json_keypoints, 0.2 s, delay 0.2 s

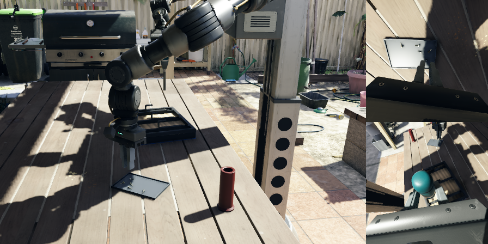R 381 -79 300, -5 77 -64, 100 7 0, 36. L 501 497 61, 0 0 -100, 76 -65 0, 12. Base. Camera 407 1458 543, -7 -94 -34, -100 7 2
{"right": {"points": [387.1, -170.7, 377.3, 353.0, -80.7, 300.4, 409.0, -76.9, 300.5]}, "left": {"points": [501.4, 496.8, 180.9, 513.5, 486.1, 60.9, 488.9, 507.1, 60.9]}, "base": [0.0, 0.0, 0.000]}

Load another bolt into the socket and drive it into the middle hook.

{"right": {"points": [386.9, -171.0, 378.0, 357.6, -80.5, 301.3, 404.0, -77.3, 301.4]}, "left": {"points": [493.4, 491.4, 178.3, 502.5, 478.1, 58.3, 483.8, 504.5, 58.3]}}
